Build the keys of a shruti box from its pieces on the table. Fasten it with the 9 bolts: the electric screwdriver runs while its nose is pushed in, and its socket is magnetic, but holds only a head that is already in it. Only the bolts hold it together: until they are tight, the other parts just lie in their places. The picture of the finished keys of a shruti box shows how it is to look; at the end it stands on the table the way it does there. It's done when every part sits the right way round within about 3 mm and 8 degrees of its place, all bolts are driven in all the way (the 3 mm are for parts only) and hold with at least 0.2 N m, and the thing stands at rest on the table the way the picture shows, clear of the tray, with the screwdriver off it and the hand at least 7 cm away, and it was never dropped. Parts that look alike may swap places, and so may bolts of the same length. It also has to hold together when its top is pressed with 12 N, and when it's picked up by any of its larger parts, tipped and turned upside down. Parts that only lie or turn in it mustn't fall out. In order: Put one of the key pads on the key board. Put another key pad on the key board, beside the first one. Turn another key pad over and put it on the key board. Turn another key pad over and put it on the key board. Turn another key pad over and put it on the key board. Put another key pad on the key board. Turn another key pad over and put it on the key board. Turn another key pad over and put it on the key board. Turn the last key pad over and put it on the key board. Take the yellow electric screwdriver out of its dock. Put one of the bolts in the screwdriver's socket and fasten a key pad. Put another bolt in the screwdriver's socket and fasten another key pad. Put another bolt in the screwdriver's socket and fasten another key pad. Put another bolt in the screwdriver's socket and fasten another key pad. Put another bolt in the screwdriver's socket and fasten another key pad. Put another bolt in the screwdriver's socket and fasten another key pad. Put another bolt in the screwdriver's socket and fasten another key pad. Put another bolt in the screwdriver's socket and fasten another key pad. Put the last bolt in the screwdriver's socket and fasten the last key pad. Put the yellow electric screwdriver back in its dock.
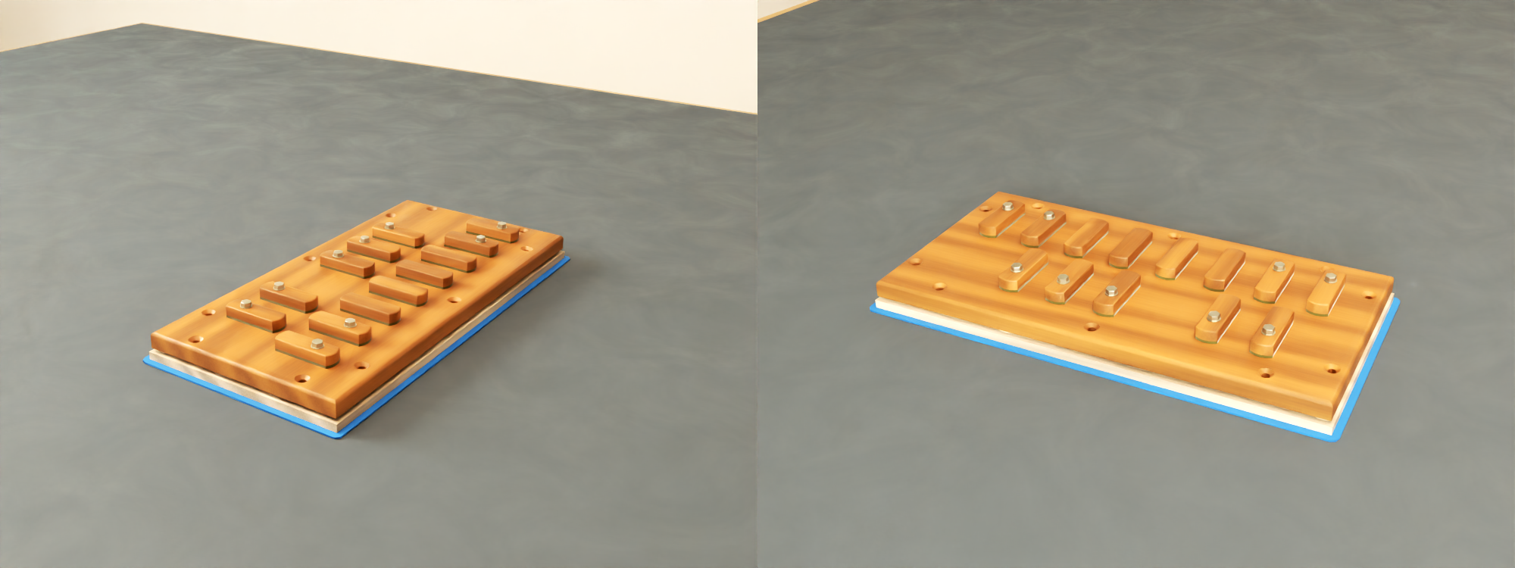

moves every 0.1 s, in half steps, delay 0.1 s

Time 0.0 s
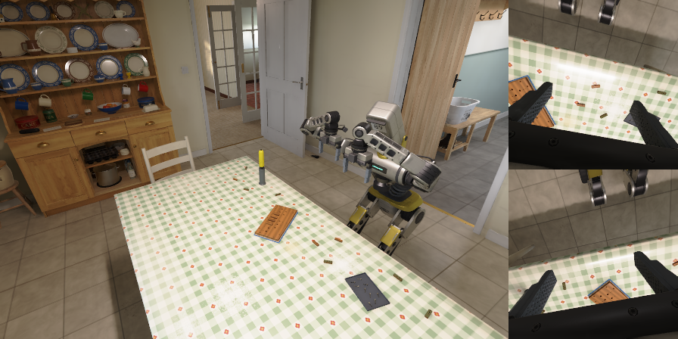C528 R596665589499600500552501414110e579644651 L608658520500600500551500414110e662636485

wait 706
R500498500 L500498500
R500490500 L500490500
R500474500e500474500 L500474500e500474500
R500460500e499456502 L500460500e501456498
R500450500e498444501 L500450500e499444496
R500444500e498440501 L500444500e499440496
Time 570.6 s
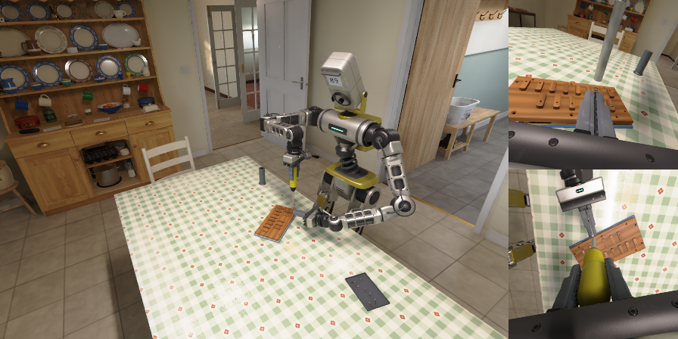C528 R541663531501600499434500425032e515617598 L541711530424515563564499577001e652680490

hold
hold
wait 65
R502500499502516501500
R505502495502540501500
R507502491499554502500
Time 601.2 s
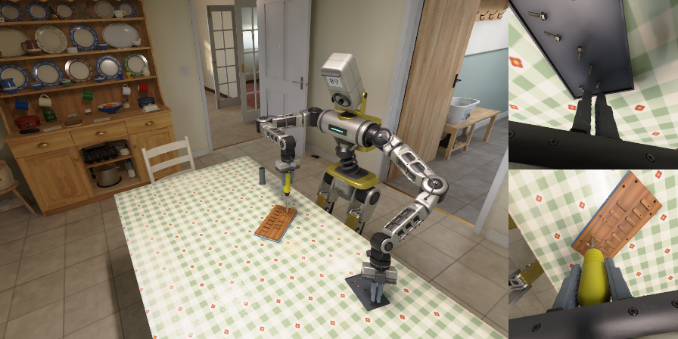C528 R535679544500600500409500459032e510624612 L601729414491593465597500474007e661645466

R500504500 L500506500
L499504502
R501500498 L500504500
L500504500
L500504500
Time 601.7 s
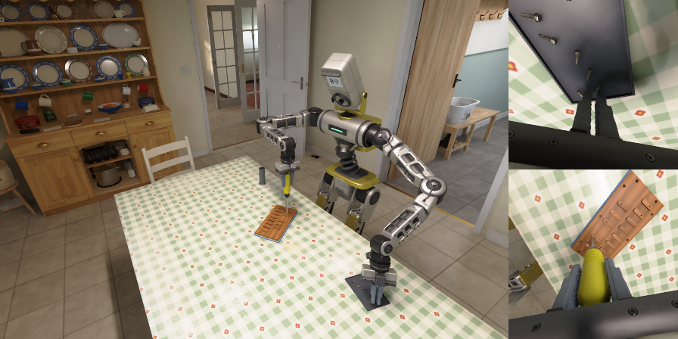C528 R535680544500600500409500459032e510625612 L601731414491593464597500474007e661646467

L500504500
L502504499
L502504499
R500500500
L499502502
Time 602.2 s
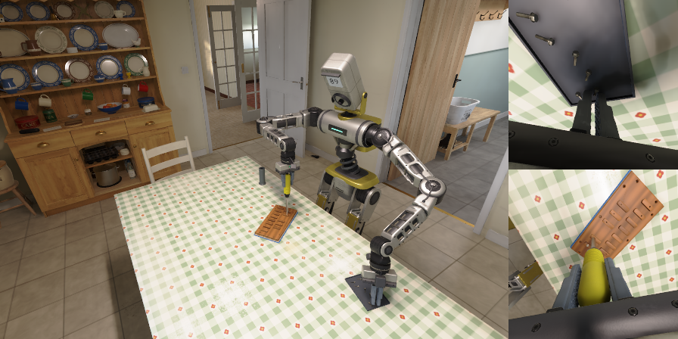C528 R535680544500600500409500459032e510625611 L601732413491593464597500474007e660647467

R500500500
R501500498
R501502498
R499504498
R498504499
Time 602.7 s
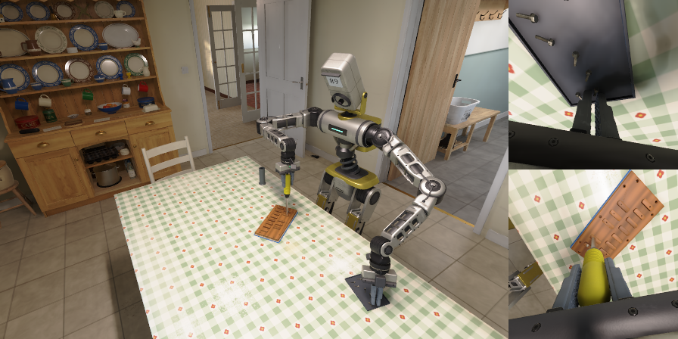C528 R535681544500600500409500459032e510625611 L601732414491593464597500474007e660647467

hold
L500502500500500500493
hold
hold
hold
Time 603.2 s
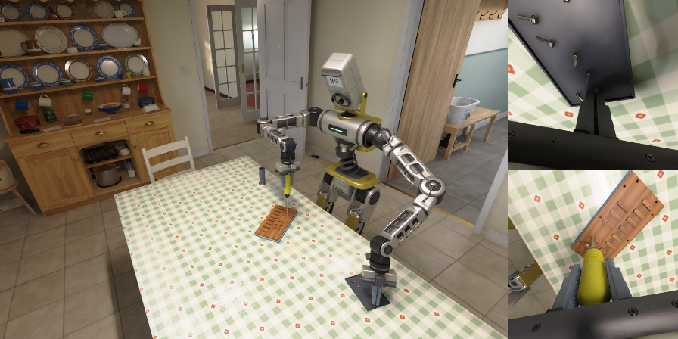C528 R535681543500600500409500459032e510625611 L601732414491593464597500474002e661647467

hold
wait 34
R500498500
R500492500
R499492498
hold
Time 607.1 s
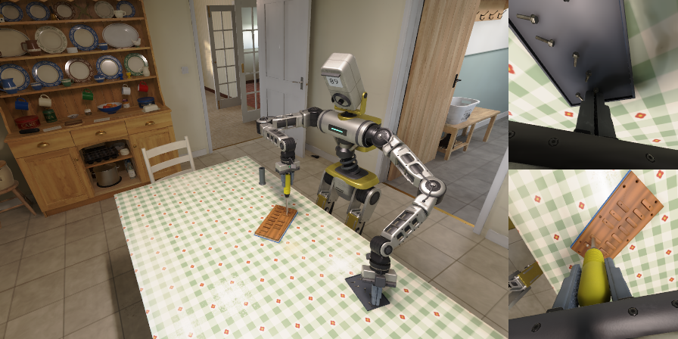C528 R535680544500600500409500459032e510625611 L601732414491593464597500474001e661647467

R498498499
hold
hold
R500500500
hold
R500500500
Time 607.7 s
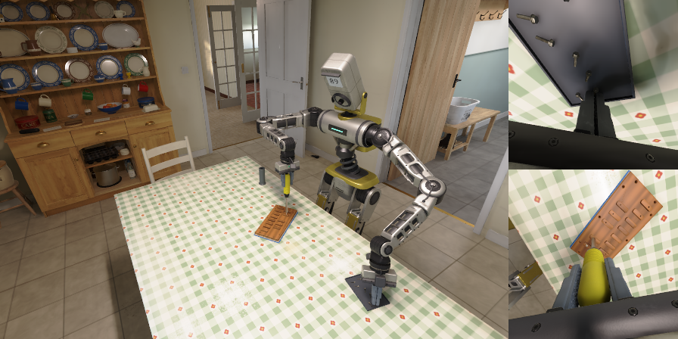C528 R534680543500600500409500459032e510625611 L601732414491593464597500474001e661647467

R500500500
R502500501
hold
R501500498
hold
R500502500
R502504501
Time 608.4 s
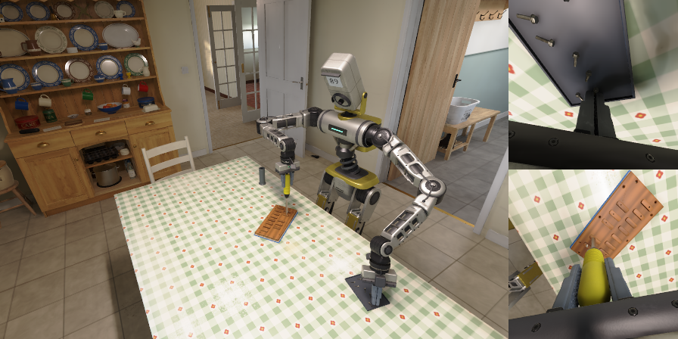C528 R534681543500600500409500459032e510625611 L601732414491593464597500474001e661647467

hold
R500506500
hold
R499504502
hold
hold
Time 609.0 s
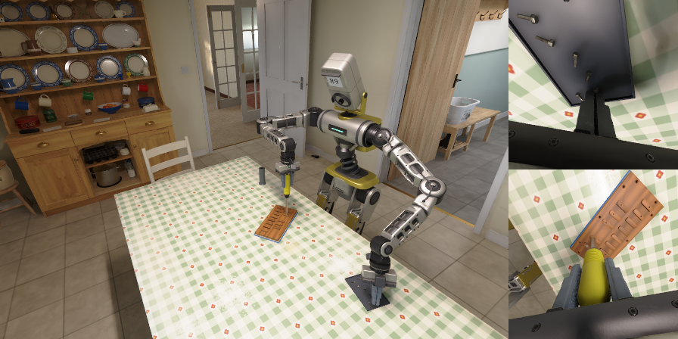C528 R534681543500600499409500459032e510626611 L601732414491593464597500474001e661647467

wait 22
R500500500
R502494501
R502492501
R502492501
R502496501
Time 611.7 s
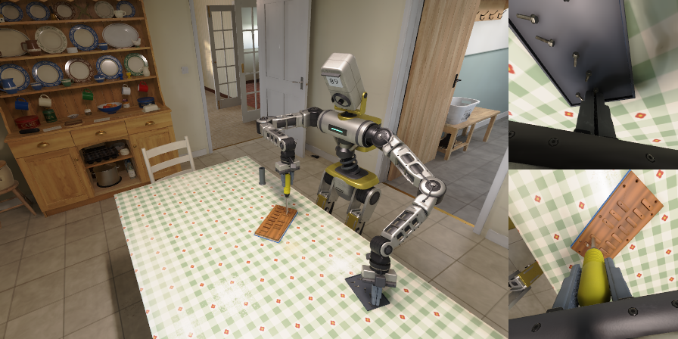C528 R535680544500600500409500459032e510625611 L601732414491593464597500474001e661647467

R500500500
hold
R500502500
hold
R500500500
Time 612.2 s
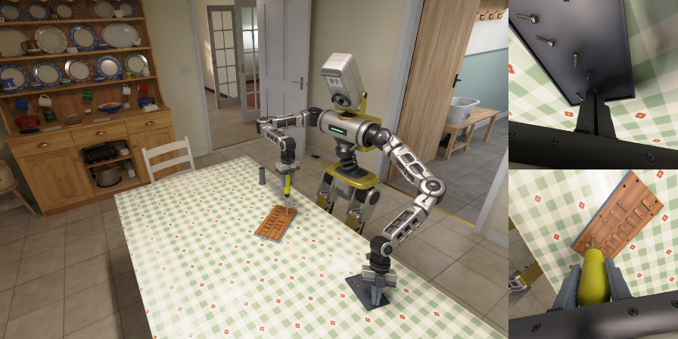C528 R535680544500600500409500459032e510625612 L601732414491593464597500474001e661647467

hold
R500500500
hold
R500500500
hold
R500500500
R500502500
R500502500
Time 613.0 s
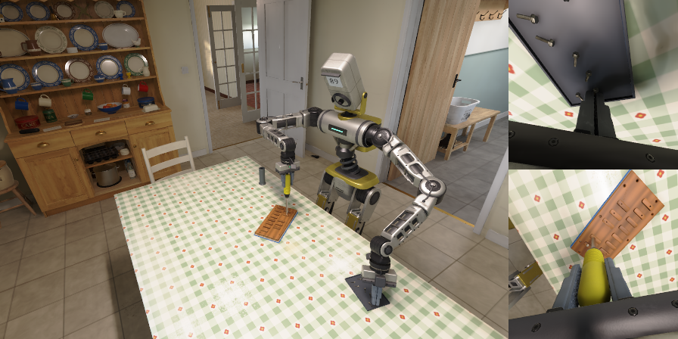C528 R535681544500600500409500459032e510626612 L601732414491593464597500474001e661647467

R501502498
hold
hold
hold
hold
hold
hold
hold
R500498500
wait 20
R500500500 L500496500
R500504500 L500482500
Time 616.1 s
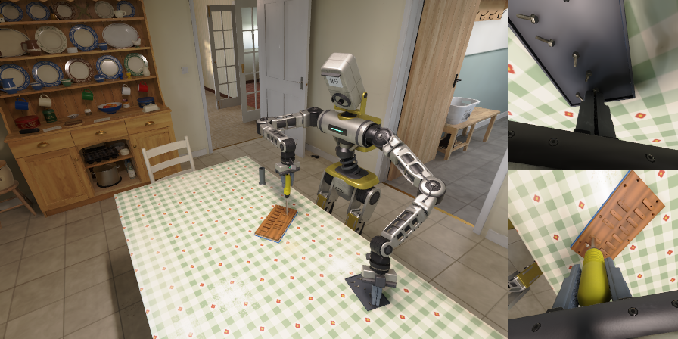C528 R535682544500600500409500459032e510626612 L601732414491593464597500474001e661647467

R500506500 L492468512503498505500
R501508498 L479468538509492511500
R501508498 L467478565518486518500
R501512498 L457488586524482524500
R498514499 L450490594528480525500
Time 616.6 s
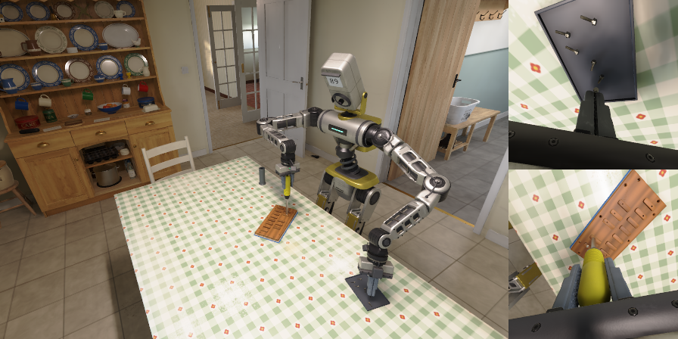C528 R535683544500600500409500459032e510627611 L597726422486594470598509480001e664643467

R500512500 L447488599528478525500
R500512500 L445488599531478523500
L445492597533478522500e498502501
R498512499 L448496595534480520500
L449492593534480520500
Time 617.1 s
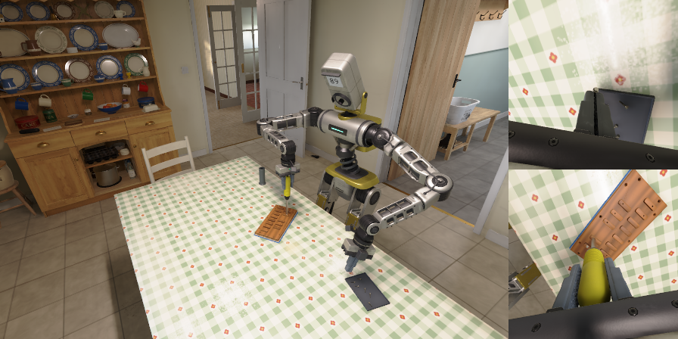C528 R535684544500600500409500459032e510627611 L583723448469595491595532506001e665643467

L449490593534480518500
L449492593535480516500
L450494596535480514500
L450490596538482513500
R500512500 L452488597538482511500
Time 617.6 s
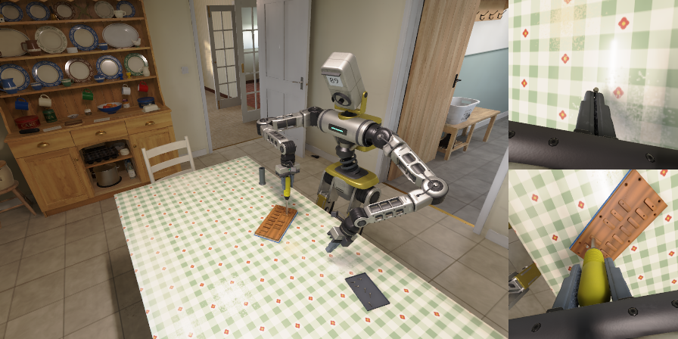C528 R535684544500600501409501459032e510627611 L569720473454588513585540536001e663648468

L452488595538484511500
L452486595538484511500
L453484593541484508500
L455482591542486506500
L455484591542488506500
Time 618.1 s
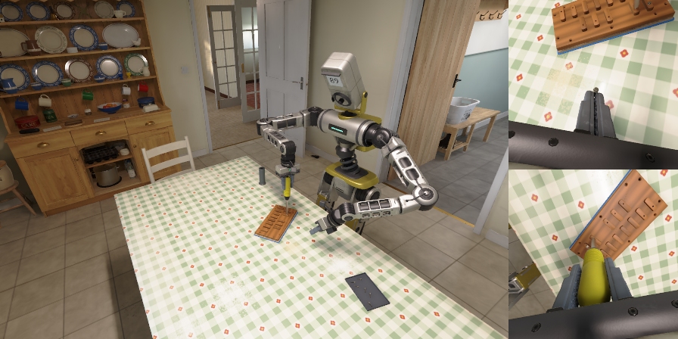C528 R535684544500600501409500459032e510627611 L556717499442574534573529562001e658658472

R499512502 L455486591540488505500
L457488594541488503500
L461490585537492502500
L472494563527494499500
L483496537516496501500
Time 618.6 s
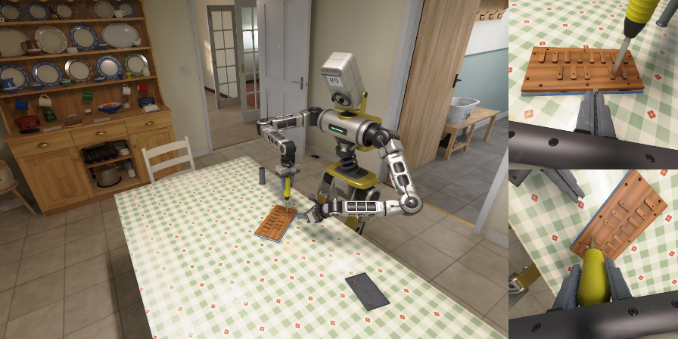C528 R535684544500600500409500459032e510627611 L544713524435556552565505576001e650670479

L491498516
L497500503502500501500
hold
R500510500
hold
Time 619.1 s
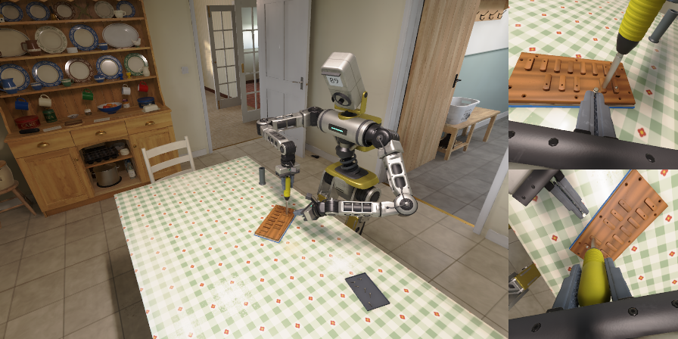C528 R535685544500600500409500459032e510627611 L542712529434551555564499577001e648673481

R499510502
hold
R498512501
hold
hold
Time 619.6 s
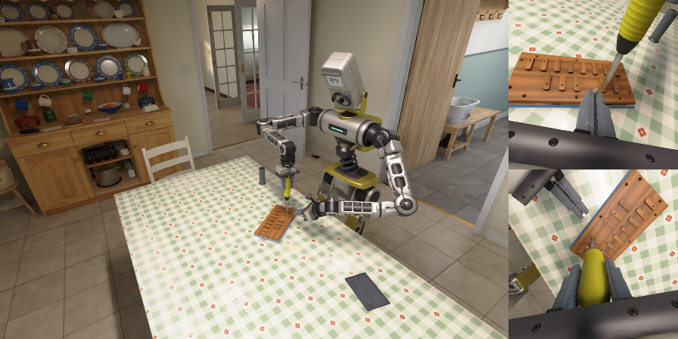C528 R535685544500600500409500459032e510627611 L542712529434551555564499577001e648673481

R499512502
hold
hold
R500512500
hold
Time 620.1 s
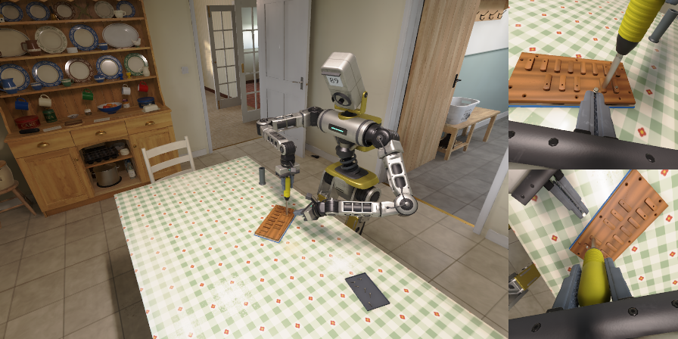C528 R535685544500600500409500459032e510627612 L542712529434551555564499577001e648673481

hold
hold
hold
hold
hold
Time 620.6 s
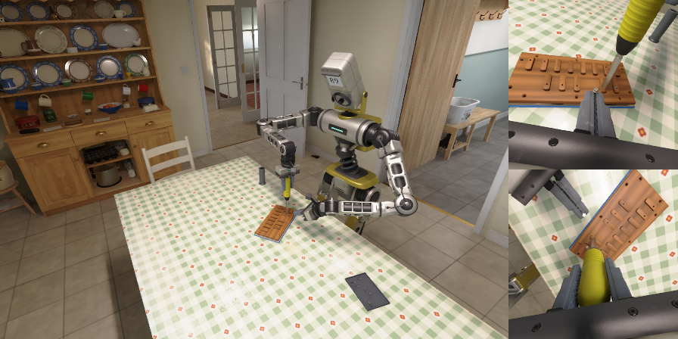C528 R535685544500600500409500459032e510627611 L542712529434551555564499577001e648673481

hold
hold
hold
hold
hold
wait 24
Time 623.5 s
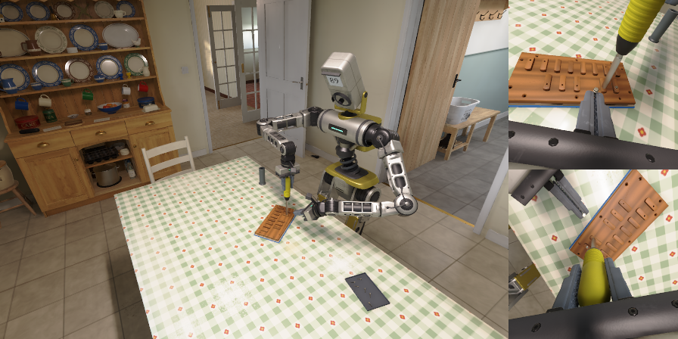C528 R535685544500600500409500459032e510627611 L542712529434551555564499577001e648673481

hold
hold
hold
hold
hold
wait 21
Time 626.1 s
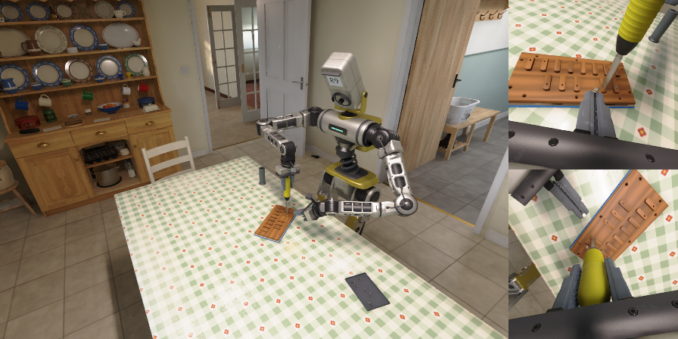C528 R535685544500600500409500459032e510627611 L542712529434551555564499577001e648673481

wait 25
R498506501
R498496501
R495482503
R495470503
R499452498
R513438485
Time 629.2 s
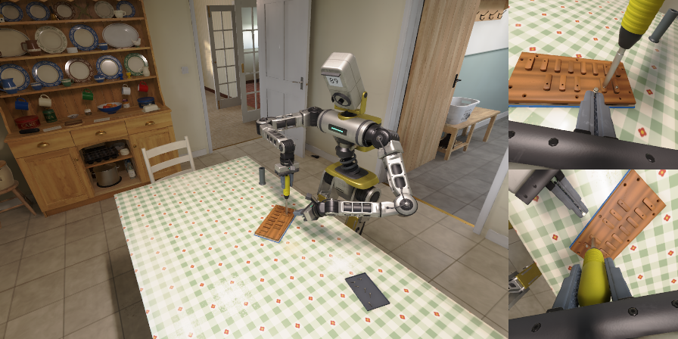C528 R534682544501600500409500459032e510626612 L542712529434551555564499577001e648673481

R521426469
R526418453
R527424447
R526444453
R520472466 L500500500
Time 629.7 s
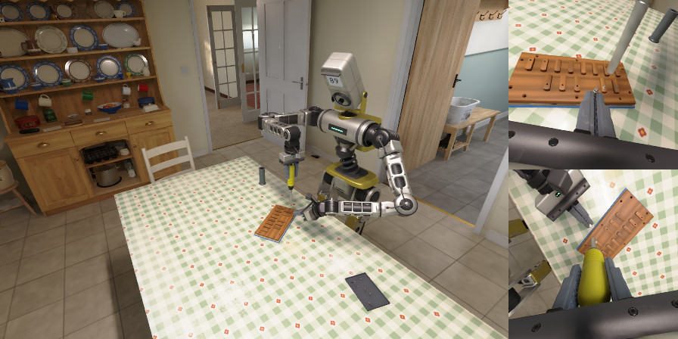C528 R539663535500600500409500459032e513616602 L542712529434551555564499577001e648673481

R509502482
R500518494
R498514499
R500504500
hold
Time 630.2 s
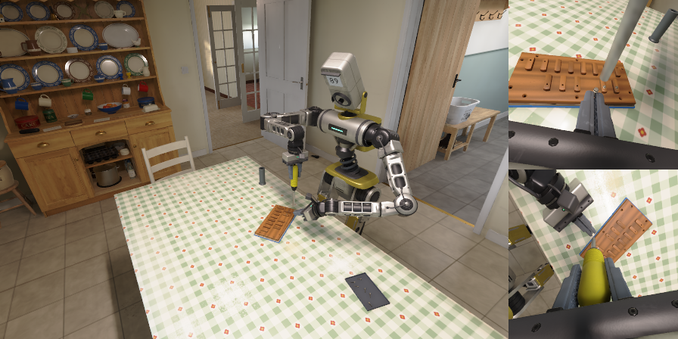C528 R542662530500600500409500459032e515615597 L542712529434551555564499577001e648673481

hold
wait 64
R501500498
R502504494500496500500
R503508490500492500500
R501508488499490502500
